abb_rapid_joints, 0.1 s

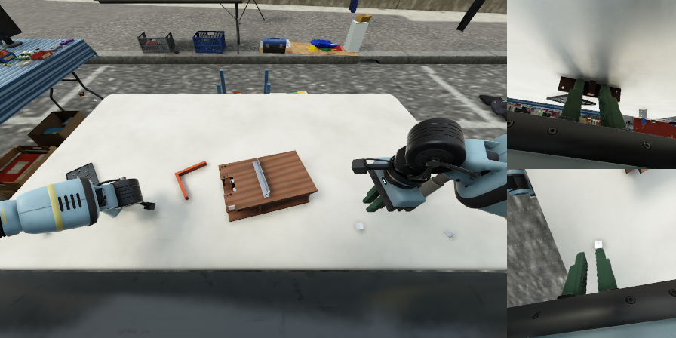R joints 84 67 -67 128 -100 95 149, 378 -301 182, 0 -1 -100, 100 1 0, 14. L joints 83 58 -101 97 29 -84 130, 470 492 18, 24 67 -71, -94 34 0, 22. Torso joints 454. Base. Camera 160 0 603, 62 0 -78, 0 -100 0
T_ROB_R: MoveAbsJ [84.0,66.5,-67.5,127.7,-99.7,94.7,148.6], vmax, fine, tool0;
T_ROB_R: g_MoveTo 13.8;
T_ROB_L: MoveAbsJ [83.4,58.4,-101.3,97.4,29.1,-84.3,130.0], vmax, fine, tool0;
T_ROB_L: g_MoveTo 21.7;
Set_torso [454.3];
Set_base [0.0,0.0,0.0];

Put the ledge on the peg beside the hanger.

T_ROB_L: MoveAbsJ [83.4,58.3,-101.3,97.4,29.1,-84.3,130.0], vmax, fine, tool0;
T_ROB_L: g_MoveTo 0.0;
